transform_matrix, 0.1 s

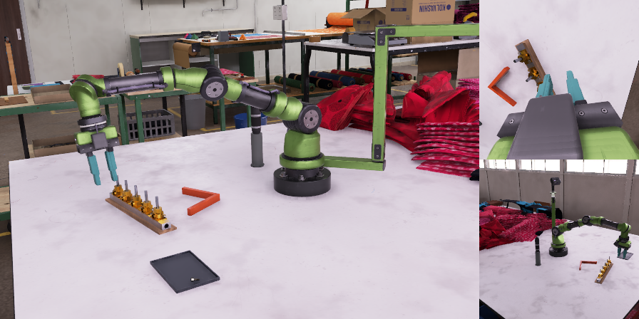R 433 -378 140, 5 16 -99, 74 -67 -8, 30. Camera 1451 399 540, -89 -36 -29, -37 93 -4
matrix: 0.672 0.739 0.046 0.433 0.725 -0.670 0.162 -0.378 0.151 -0.075 -0.986 0.140; gripper: 0.030

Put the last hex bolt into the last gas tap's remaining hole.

matrix: 0.695 0.718 0.022 0.469 0.709 -0.691 0.142 -0.339 0.117 -0.082 -0.990 0.140
